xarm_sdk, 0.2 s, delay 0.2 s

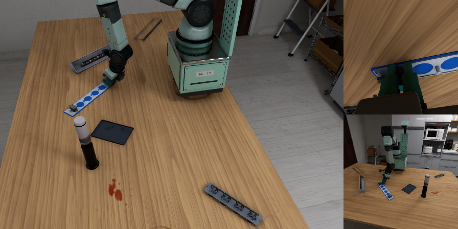R 386 -84 23, 30 -34 -89, 74 68 -1, 11. Camera 345 1025 859, -17 -70 -70, -98 22 2
arm.set_servo_cartesian([386.2, -83.7, 22.7, -179.6, 26.9, 132.7])
arm.set_gripper_position(101)

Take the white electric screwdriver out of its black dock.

arm.set_servo_cartesian([392.7, -81.0, 42.4, -179.7, 27.4, 132.6])
arm.set_gripper_position(463)
